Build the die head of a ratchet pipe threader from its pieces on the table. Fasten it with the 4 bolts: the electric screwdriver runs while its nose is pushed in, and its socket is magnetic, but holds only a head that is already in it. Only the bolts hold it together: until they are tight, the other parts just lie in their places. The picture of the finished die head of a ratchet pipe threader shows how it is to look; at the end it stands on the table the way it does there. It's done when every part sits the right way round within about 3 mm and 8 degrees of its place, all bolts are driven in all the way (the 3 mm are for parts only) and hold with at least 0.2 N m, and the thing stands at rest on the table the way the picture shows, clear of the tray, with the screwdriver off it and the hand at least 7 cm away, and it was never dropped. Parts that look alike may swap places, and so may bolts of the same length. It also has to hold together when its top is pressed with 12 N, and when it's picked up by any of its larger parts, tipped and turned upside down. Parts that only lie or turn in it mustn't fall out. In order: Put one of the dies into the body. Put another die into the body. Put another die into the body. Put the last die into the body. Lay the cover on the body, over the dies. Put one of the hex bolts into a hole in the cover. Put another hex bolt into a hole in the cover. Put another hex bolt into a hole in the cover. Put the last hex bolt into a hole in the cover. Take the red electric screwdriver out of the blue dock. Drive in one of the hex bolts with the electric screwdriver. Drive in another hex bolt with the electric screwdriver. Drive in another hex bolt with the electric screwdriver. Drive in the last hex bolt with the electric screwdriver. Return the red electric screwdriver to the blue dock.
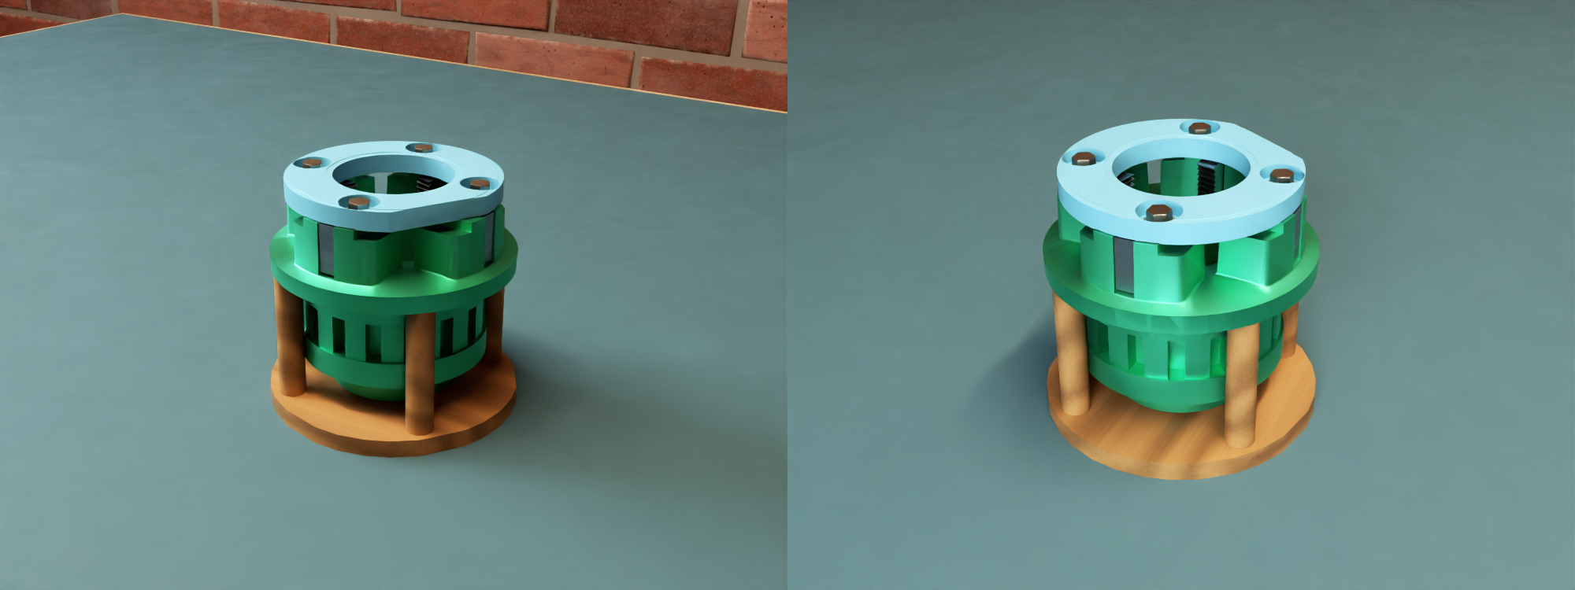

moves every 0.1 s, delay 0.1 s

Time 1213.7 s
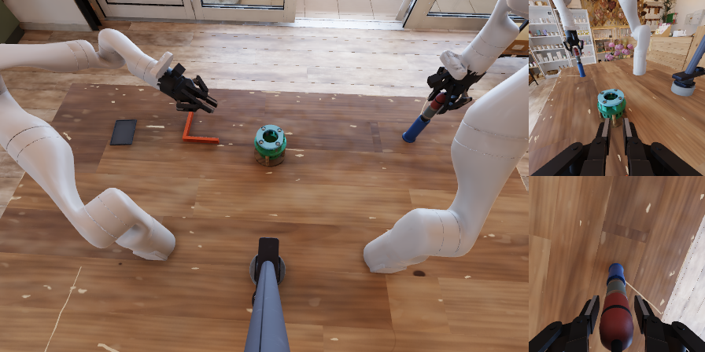C563 R637657393500600498482502598048e592539339 L462653391585536461456506410017e346598363

hold
R500496500
R501491500
R501481500
R501474500
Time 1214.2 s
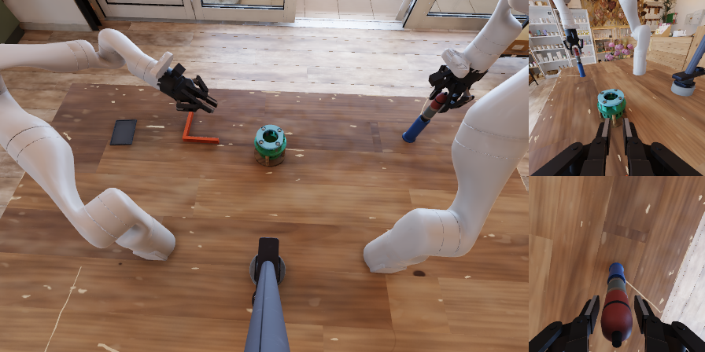C563 R637655393500600498482502598048e592539339 L462653391585536461456506410017e346598363

R500469500
R501470499
R500474500
R500482501
R499491501
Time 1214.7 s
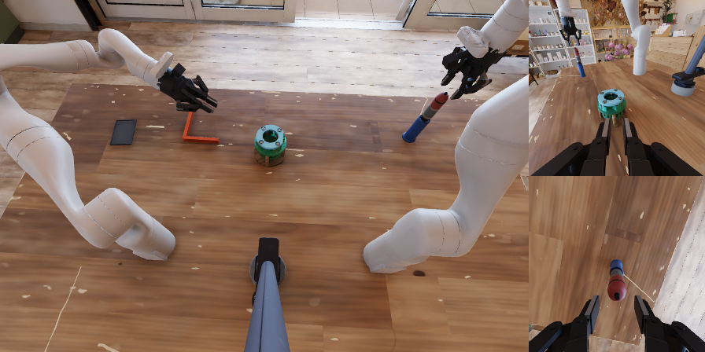C563 R637640393500600499482501598048e591535333 L462653391585535461456506410017e346598363

hold
hold
hold
hold
hold
